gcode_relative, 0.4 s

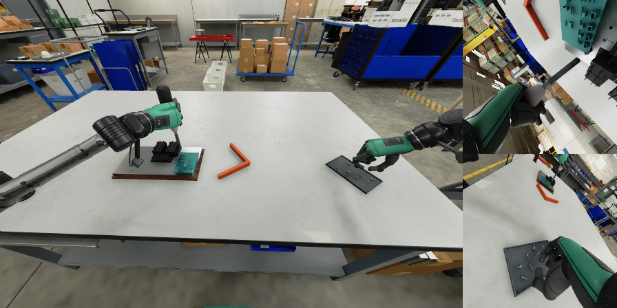R 560 -443 26, 0 2 -100, 30 95 2, 4, tips 17 34 107, 18 61 108, 6 44 74, -10 41 65, -21 39 59. L 682 227 175, 95 29 -13, -27 95 17, 0, tips 16 -62 116, 22 -47 118, 5 -32 116, -10 -37 75, -23 -36 72. Base. Head 2 29. Camera 200 2 433, 73 2 -69, 3 -100 -1

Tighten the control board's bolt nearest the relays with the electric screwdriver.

T2 G91 G1 X-0.2 Y0.2 Z-10.5 A0.0 B0.0 C0.0 S0.6
